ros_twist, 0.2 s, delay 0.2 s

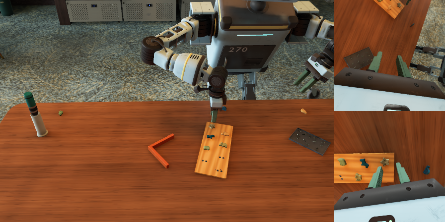R 451 -212 59, 1 0 -100, -100 7 -1, 38. L 447 141 215, 0 -50 -86, -98 -15 9, 40. Base. Camera 1445 -440 893, -78 1 -63, 2 100 0

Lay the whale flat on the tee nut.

right_twist: {linear: {x: -0.108, y: 0.071, z: -0.014}, angular: {x: 0.00, y: 0.00, z: -0.83}}
right_gripper: {position: 0.024}
left_twist: {linear: {x: 0.000, y: 0.000, z: 0.000}, angular: {x: 0.00, y: 0.00, z: 0.00}}
left_gripper: {position: 0.040}
cmd_vel: {linear: {x: 0.000, y: 0.000}, angular: {z: 0.00}}
